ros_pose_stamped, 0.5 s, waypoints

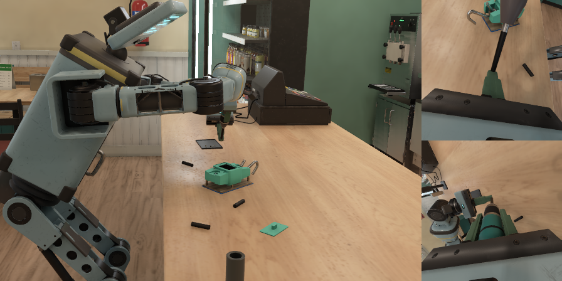R 517 180 213, 0 64 -77, 1 -77 -64, 37. L 513 292 93, 0 -70 -71, -100 -1 0, 0. Base. Camera 293 -1575 578, 9 96 -26, 100 -9 2
right_pose: {position: {x: 0.5167, y: 0.1804, z: 0.2127}, orientation: {x: -0.941, y: -0.006, z: -0.002, w: 0.339}}
right_gripper: {position: 0.0367}
left_pose: {position: {x: 0.5133, y: 0.2924, z: 0.0928}, orientation: {x: 0.657, y: -0.650, z: 0.269, w: 0.269}}
left_gripper: {position: 0.0000}
base: {forward: 0.0000, left: 0.0000, turn_left: 0.000}

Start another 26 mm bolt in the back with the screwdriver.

right_pose: {position: {x: 0.5167, y: 0.1802, z: 0.2150}, orientation: {x: -0.940, y: -0.006, z: -0.001, w: 0.340}}
right_gripper: {position: 0.0000}
left_pose: {position: {x: 0.5137, y: 0.2898, z: 0.0960}, orientation: {x: 0.656, y: -0.650, z: 0.273, w: 0.271}}
base: {forward: 0.0000, left: -0.0001, turn_left: 0.000}
